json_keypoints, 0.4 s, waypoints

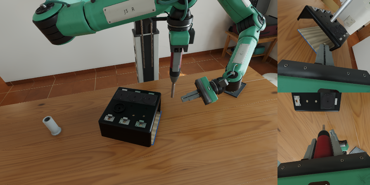R 542 -21 340, 0 0 -100, -97 26 0, 36. L 521 45 138, -1 -96 -29, -89 -12 44, 2. Camera 963 -194 624, -74 7 -67, 16 98 -8
{"right": {"points": [542.6, -20.6, 459.7, 569.5, -28.4, 339.6, 515.1, -13.7, 339.7]}, "left": {"points": [522.2, 159.6, 171.8, 511.7, 43.2, 142.4, 530.8, 45.9, 132.8]}}

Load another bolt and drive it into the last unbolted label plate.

{"right": {"points": [541.3, -21.0, 460.9, 552.1, -24.1, 341.0, 532.4, -18.8, 340.8]}, "left": {"points": [539.1, 111.0, 166.9, 528.3, -8.2, 153.6, 548.6, -8.1, 152.3]}}
